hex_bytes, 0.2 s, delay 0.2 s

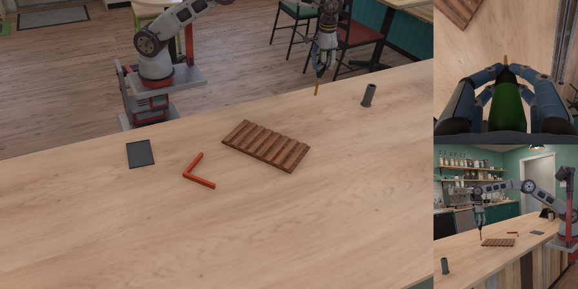R 409 667 1227, 5 100 1, -20 0 98, 7, tips 20 -10 145, 18 13 146, -18 12 145, -18 -11 145. Base. Camera 928, 0 66 75, 100 0 0

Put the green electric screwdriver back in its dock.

800800800800800800FFF8008008008008008008008008008008008007FF97A800
